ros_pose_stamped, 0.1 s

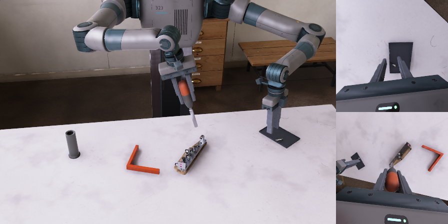R 631 50 261, -4 27 -96, 2 -96 -27, 35. L 546 425 53, 7 7 -100, -72 69 0, 40. Base. Camera 1829 -33 1032, -82 1 -57, 1 100 -1
right_pose: {position: {x: 0.6308, y: 0.0498, z: 0.2609}, orientation: {x: -0.990, y: -0.014, z: 0.018, w: 0.138}}
right_gripper: {position: 0.0348}
left_pose: {position: {x: 0.5455, y: 0.4250, z: 0.0526}, orientation: {x: -0.393, y: 0.918, z: 0.018, w: 0.044}}
left_gripper: {position: 0.0400}
base: {forward: 0.0000, left: 0.0000, turn_left: 0.000}

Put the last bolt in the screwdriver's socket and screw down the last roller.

right_pose: {position: {x: 0.6308, y: 0.0499, z: 0.2619}, orientation: {x: -0.990, y: -0.014, z: 0.018, w: 0.138}}
right_gripper: {position: 0.0253}
left_pose: {position: {x: 0.5493, y: 0.4264, z: 0.0528}, orientation: {x: -0.587, y: 0.809, z: 0.020, w: 0.027}}
base: {forward: -0.0001, left: 0.0000, turn_left: 0.000}
